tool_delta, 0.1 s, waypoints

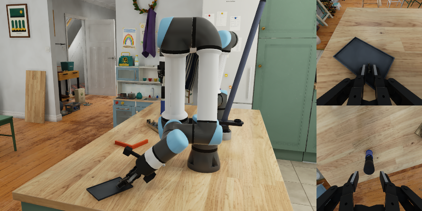R 46 248 2058, 0 100 0, -60 0 -80, 50. L -126 494 902, -71 67 20, 27 0 96, 15. Camera 522, 0 21 98, 100 -1 0

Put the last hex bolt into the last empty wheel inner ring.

R500500500500500500500 L499500501500500501485
